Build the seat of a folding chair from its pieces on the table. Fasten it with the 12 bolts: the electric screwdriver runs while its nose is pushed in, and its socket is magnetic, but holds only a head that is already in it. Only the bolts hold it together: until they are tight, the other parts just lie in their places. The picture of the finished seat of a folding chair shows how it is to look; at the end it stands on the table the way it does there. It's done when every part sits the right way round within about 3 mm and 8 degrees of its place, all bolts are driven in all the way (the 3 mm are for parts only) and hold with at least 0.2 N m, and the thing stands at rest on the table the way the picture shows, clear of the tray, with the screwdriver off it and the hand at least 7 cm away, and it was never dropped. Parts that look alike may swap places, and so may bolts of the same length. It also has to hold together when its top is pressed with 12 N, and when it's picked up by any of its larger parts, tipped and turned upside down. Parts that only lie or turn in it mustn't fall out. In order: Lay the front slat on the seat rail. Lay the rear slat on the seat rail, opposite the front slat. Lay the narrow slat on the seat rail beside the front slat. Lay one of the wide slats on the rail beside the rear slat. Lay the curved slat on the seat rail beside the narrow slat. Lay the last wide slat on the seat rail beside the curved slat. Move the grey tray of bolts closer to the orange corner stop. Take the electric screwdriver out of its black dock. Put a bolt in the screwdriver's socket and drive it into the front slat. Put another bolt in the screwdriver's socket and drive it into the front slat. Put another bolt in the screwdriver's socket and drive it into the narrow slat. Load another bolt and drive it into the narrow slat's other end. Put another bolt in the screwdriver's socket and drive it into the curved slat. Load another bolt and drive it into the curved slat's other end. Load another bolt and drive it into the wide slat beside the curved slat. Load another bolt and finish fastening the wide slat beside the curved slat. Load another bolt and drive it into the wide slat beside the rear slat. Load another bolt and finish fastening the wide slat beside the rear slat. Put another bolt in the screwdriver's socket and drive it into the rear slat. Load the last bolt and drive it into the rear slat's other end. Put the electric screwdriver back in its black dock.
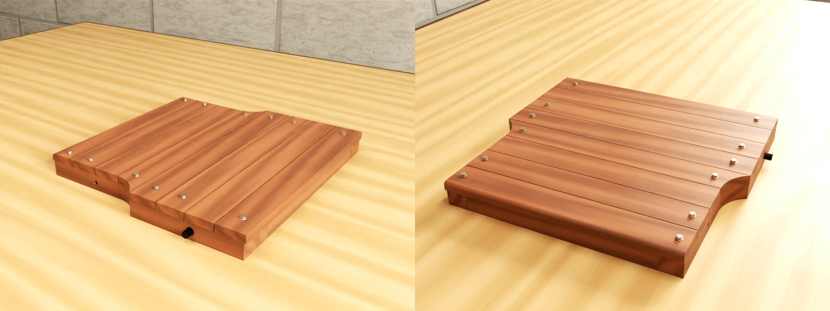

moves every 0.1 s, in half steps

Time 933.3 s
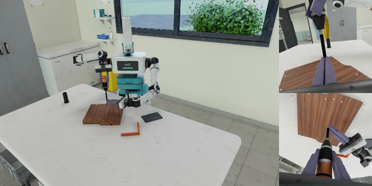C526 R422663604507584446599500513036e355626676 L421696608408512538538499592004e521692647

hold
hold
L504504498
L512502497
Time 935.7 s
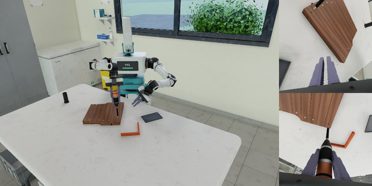C526 R447677562507583445599500513036e394633654 L477704601441577525436436543010e557671645

R500514500 L558508495516462465500
R500504502 L556508495514460467500
L556506495512458467500
L558506497512458467500
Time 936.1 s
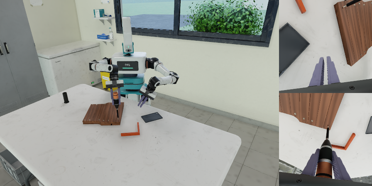C526 R447679562507583445599500513036e394635654 L489706600456588518413453514010e562666646

L558504497510456468500
L558506497508456468500
L558506497506456468500
L558506495502454470500
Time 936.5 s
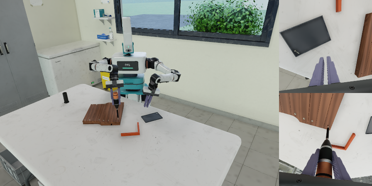C526 R447679562507583445599500513036e394635654 L502707599473596512405476480010e566662648

L558506495499454472500
L556504495499452474500
L554504497497454476500
L548504497495460478500
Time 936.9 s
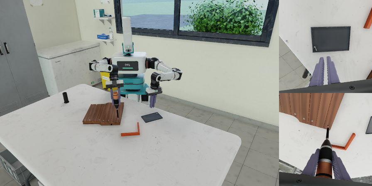C526 R447679562507583445599500513036e394635654 L514708598490599504415494448010e570659650

L538504498497470482500
L526502499499480488500
L516500499498488494500
L506500500498494498500
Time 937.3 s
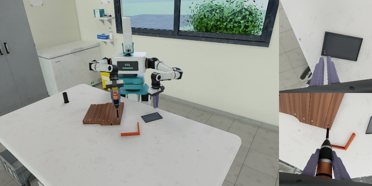C526 R447679562507583445599500513036e394635654 L521709598499600501425500434010e571658651

hold
hold
hold
L500500500
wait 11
L502506498
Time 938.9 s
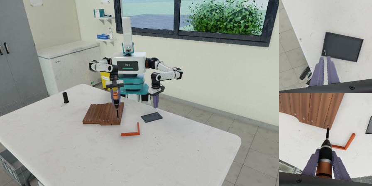C526 R447679562507583445599500513036e394635654 L521709598499600501425500433010e571658651

L506516494500500498504
L511530489
L513540485
L511540485
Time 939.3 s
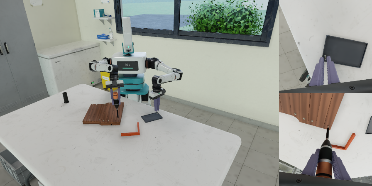C526 R447679562507583445599500513036e394635654 L523716595500600501426501433013e571660651

L509534488
L504524494
L502516500
L502510500
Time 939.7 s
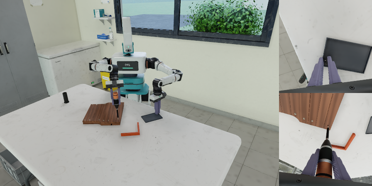C526 R447679562507583445599500513036e394635654 L524721594500600501426501433014e571662651

L500506500
L500504500
L500502500500500500495
hold
L500502500500500500495
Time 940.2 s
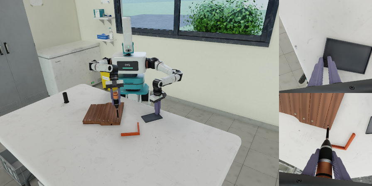C526 R447679562507583445599500513036e394635654 L524721594500600501426501433008e571663651

hold
hold
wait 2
L498502498500506500500
L498502496500512500503
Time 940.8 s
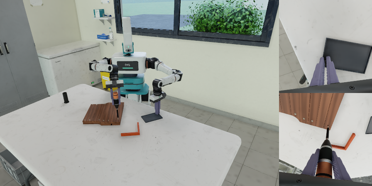C526 R447679562507583445599500513036e394635654 L524721593500600501424501435011e571663651

L496500494500520500503
L496500492500530500496
L495500490500538500500
L493500488500540500500
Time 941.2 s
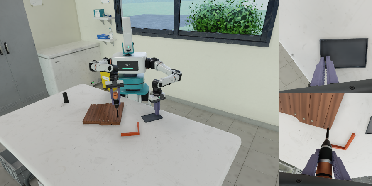C526 R447679562507583445599500513036e394635654 L523721592500600501411501455006e569662650

L493502488500540500500
L495502490500540500500
L495502490500540500500
L493502490500540500500
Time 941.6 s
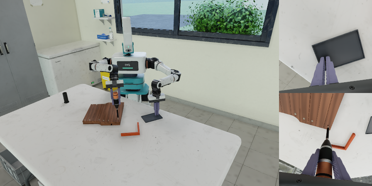C526 R447679562507583445599500513036e394634654 L521721589501600501401501484005e567662648

L493504490500540500496
L493506488500540500503
L493506488500538500500
L504500506500484500500
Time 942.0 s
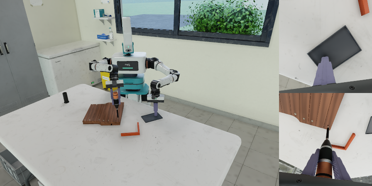C526 R447679562507583445599500513036e394634654 L520721587501600501400501509000e564661646

hold
hold
hold
hold
